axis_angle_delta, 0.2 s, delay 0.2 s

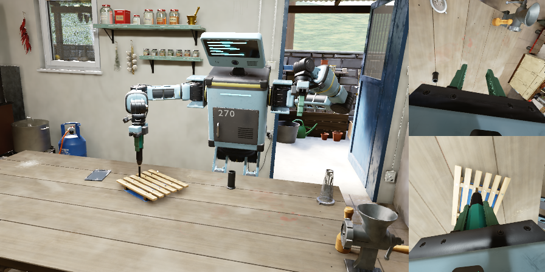R 466 -426 205, -2 -1 -100, -100 7 2, 29. L 455 331 442, 42 0 -91, 91 0 42, 44. Base. Camera 1877 246 691, -94 -22 -26, -24 97 3

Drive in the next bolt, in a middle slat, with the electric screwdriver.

right position: 0.2 0.0 -1.2; rotation: 0.30 -0.95 -0.01 1.2; gripper: 0.0
left position: 0.2 -0.1 0.0; rotation: 0.33 0.94 0.01 0.1
base: 0.0 0.0 0.0
